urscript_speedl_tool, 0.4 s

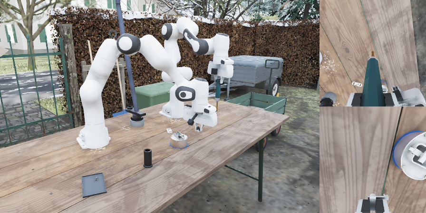R 222 510 1208, 1 100 0, -78 1 62, 7. L 373 280 1428, -1 100 -1, 44 0 -90, 28. Camera 1387, 0 30 95, 100 0 0

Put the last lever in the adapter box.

speedl(in_tool([0.057, 0.181, -0.034, 0.01, -0.02, 0.62]), a=5) # right
rq_move(254) # right
speedl(in_tool([0.000, 0.000, 0.000, 0.00, 0.00, 0.00]), a=5) # left
rq_move(254) # left
